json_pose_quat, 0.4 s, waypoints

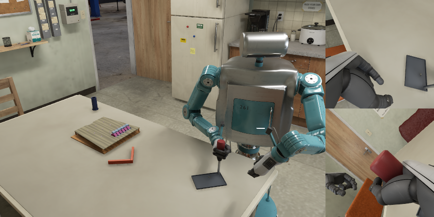R 398 -62 142, 49 87 -1, 87 -49 -4, 0, tips 34 65 102, 20 39 66, 5 39 65. L 510 35 178, -66 -34 -68, -74 44 50, 14, tips 15 -26 124, 15 -68 125, 7 -44 74. Base. Camera 1505 21 899, -85 -32 -43, -34 94 -3
{"right": {"position": [0.398, -0.062, 0.142], "rotation": [0.367, -0.620, -0.344, -0.602], "gripper": 0.000, "thumb": [0.034, 0.065, 0.102], "index": [0.020, 0.039, 0.066], "middle": [0.005, 0.039, 0.065]}, "left": {"position": [0.510, 0.035, 0.178], "rotation": [0.399, 0.527, -0.749, -0.056], "gripper": 0.014, "thumb": [0.015, -0.026, 0.124], "index": [0.015, -0.068, 0.125], "middle": [0.007, -0.044, 0.074]}, "base": [0.000, 0.000, 0.000]}

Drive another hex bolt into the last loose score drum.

{"right": {"position": [0.391, -0.061, 0.142], "rotation": [0.368, -0.620, -0.344, -0.602], "thumb": [0.035, 0.066, 0.102], "index": [0.021, 0.048, 0.058], "middle": [0.005, 0.047, 0.058]}, "left": {"position": [0.510, 0.035, 0.179], "rotation": [0.399, 0.526, -0.749, -0.055], "thumb": [0.015, -0.027, 0.124], "index": [0.015, -0.067, 0.125], "middle": [0.006, -0.044, 0.074]}}
